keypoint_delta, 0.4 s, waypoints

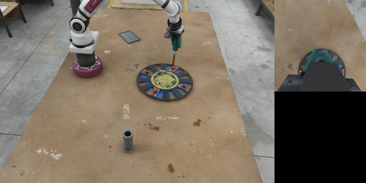R 217 652 1056, 21 94 27, 79 0 -61, 28. Camera 1563, 0 69 72, 100 0 0

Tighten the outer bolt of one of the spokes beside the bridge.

R500504500522500483478500517
